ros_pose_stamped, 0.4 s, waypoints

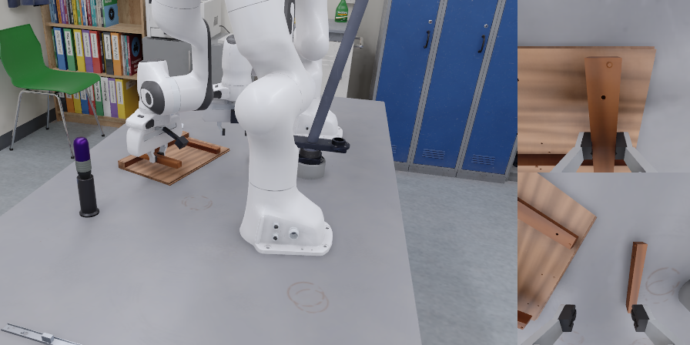R 235 0 107, 0 0 -100, -97 -26 0, 60. L 441 122 49, 0 0 -100, 33 95 0, 22. Camera -71 1325 632, 15 -89 -44, -98 -19 5
right_pose: {position: {x: 0.2354, y: -0.0002, z: 0.1067}, orientation: {x: -0.794, y: 0.608, z: 0.000, w: 0.002}}
right_gripper: {position: 0.0604}
left_pose: {position: {x: 0.4407, y: 0.1222, z: 0.0491}, orientation: {x: -0.165, y: -0.986, z: 0.000, w: 0.002}}
left_gripper: {position: 0.0215}

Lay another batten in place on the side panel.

right_pose: {position: {x: 0.2358, y: -0.0003, z: 0.1069}, orientation: {x: -0.794, y: 0.608, z: 0.000, w: 0.002}}
left_pose: {position: {x: 0.4392, y: 0.1224, z: 0.0408}, orientation: {x: -0.165, y: -0.986, z: 0.002, w: 0.000}}
left_gripper: {position: 0.0005}
